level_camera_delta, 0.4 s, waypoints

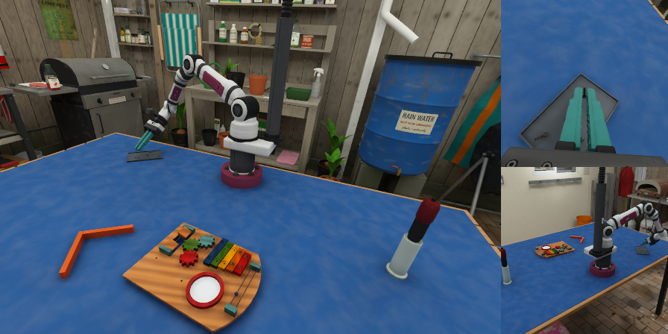R -481 436 977, -45 64 -62, -84 -6 54, 6. Camera 485, 3 46 89, 100 -7 0

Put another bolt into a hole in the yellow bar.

R546480393517453517494
